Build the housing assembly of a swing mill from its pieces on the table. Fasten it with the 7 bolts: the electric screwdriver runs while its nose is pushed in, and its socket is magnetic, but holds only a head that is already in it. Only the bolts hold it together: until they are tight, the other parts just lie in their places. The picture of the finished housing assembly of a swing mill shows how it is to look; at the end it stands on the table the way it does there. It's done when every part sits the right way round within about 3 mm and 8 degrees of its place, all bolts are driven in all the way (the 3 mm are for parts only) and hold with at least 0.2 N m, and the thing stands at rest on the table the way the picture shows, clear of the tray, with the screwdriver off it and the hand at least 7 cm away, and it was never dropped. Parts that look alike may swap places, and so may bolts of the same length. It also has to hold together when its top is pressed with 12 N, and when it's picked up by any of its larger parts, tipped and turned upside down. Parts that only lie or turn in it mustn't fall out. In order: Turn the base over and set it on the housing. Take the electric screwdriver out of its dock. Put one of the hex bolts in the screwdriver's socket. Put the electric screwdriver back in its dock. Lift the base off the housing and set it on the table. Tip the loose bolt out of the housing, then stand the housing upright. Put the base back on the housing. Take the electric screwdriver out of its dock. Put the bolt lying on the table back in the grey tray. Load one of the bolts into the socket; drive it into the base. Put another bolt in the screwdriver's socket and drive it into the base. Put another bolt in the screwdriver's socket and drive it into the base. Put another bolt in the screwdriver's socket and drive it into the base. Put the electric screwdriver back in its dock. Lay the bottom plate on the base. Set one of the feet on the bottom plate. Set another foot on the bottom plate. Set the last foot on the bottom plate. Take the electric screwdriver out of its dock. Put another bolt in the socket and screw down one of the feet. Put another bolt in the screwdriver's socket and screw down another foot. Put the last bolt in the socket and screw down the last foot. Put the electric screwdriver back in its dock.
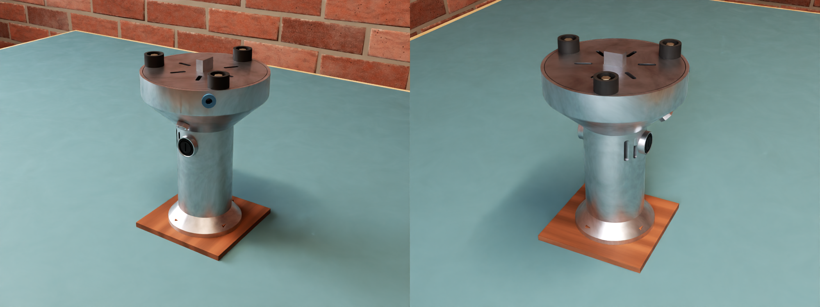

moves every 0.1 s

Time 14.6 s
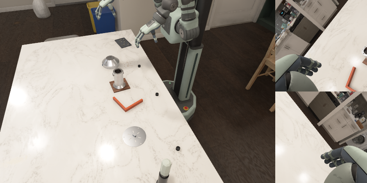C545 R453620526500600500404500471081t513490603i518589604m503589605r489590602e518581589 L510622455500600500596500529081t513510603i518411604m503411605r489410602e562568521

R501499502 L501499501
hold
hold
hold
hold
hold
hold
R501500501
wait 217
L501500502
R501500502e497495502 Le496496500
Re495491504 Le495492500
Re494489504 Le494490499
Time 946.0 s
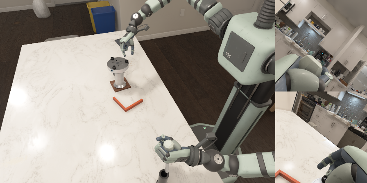C545 R486649473513589457421483442024t513514604i513564606m506536562r492534555e559578529 L514638332430484569567517572000t529450588i517469567m505471564r492474561e624625306

Lr499492477
hold
hold
hold
hold
hold
Lt498488492
Lr500492477
hold
hold
hold
Lt498489493
Lt498489494
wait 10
Li500495476r500491477
hold
Lt499489494
hold
hold
hold
hold
Lt497488493
Li499495476
Li499495477
Li499495476
Li499495477
Li499495476
hold
Rt500499500i500502500
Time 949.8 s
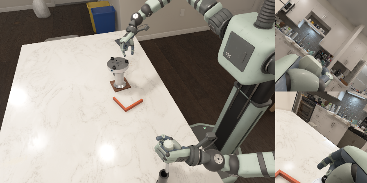C545 R486649473513589457421483442024t513514604i513564606m506536562r492534555e559578529 L514638332429485569567517572000t530450589i517469567m505471564r493474561e624625306

Rt500493501i500509501
Rt500485501i500517500
Rt500479499i500521498 Li500495477
Rt500481498i500516497 Li500495476
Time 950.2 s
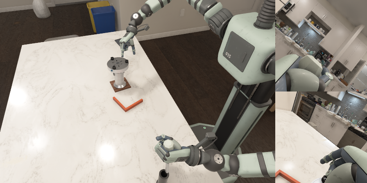C545 R486649473513589457421483442049t513498605i512583605m506536562r492534555e559578529 L514638332429485569567517572000t530450589i517469567m505471564r493474561e624625306

Lt497488492i500495477
Li499495476
Li499495477
Li499495476
hold
hold
Lt498489494i500495477
Li500495476
Li500495477
Lt499489493i499495476
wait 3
Lt498489494
Li500495477
L501498500i500495476
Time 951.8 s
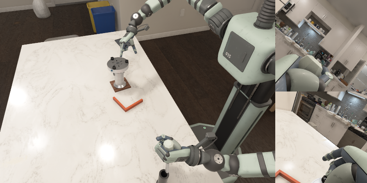C545 R486649473513589457421483442061t513489603i512589604m506536562r492534555e559578529 L514638332429485569567517572000t530450588i517469567m505471564r493474561e624625306

L501492500i500495477
L501484500i499495476
L502476500i499495477
L502471500i499495476
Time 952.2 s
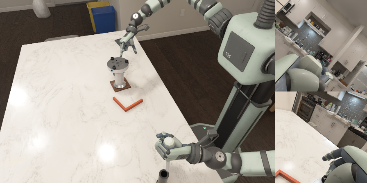C545 R486649473513589457421483442061t513489603i512589604m506536562r492534555e559578529 L514632332429485569567517572000t530450588i517469567m505471564r493474561e626622305

L501472500
L500475501m501492477
L500481501
L501486501
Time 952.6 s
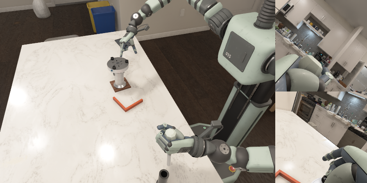C545 R486649473513589457421483442061t513489603i512589604m506536562r492534555e559578529 L514622332429485569567517572000t530450588i517469566m505471564r493474561e628617304

L501492500
Lt499489493
hold
Lm500492477
Lr499491477
hold
B500499500
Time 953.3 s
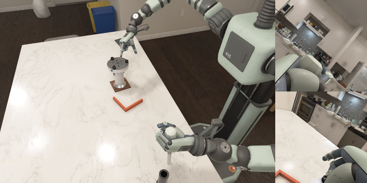C545 R486649473513589457421483442061t513489603i512589604m506536562r492534555e559578529 L514620332429485569567517572000t531450588i517469566m505471564r492475561e628617304

B500494500
B500487500
B499479500
L500497505 B499473500
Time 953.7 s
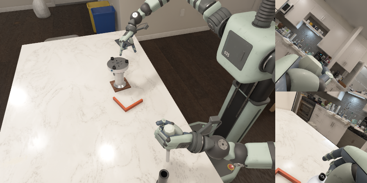C545 R485649477513589457421483442061t513489603i512589604m506536562r492534555e558578535 L513621336429485569567517572000t531450588i517469566m505471564r492475561e627617309

B499467500
Lt498489494 B500461499
Lm500491477 B500455499
B499451500
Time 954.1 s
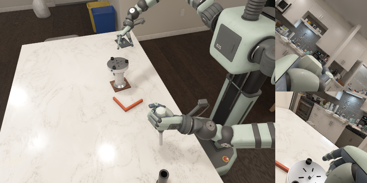C545 R481649492513589457420483442061t513489603i512589604m506536562r492534555e553578551 L508620351430485569567517572000t531450588i517469566m505471564r492475561e622617325

B499446500
B499442499
B499439499
B498436499
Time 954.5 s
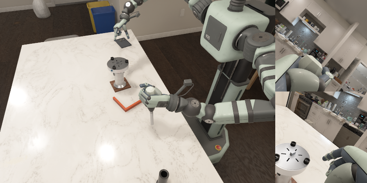C545 R474649515513589457420483442061t513489603i512589604m506536562r492534555e546578576 L501620375430485569567517572000t531450588i517469566m505471564r492475561e615617350

B498434499
Lr500491477 B499434499
Li500495476 B499433500
L501499500i500495477 B499433500
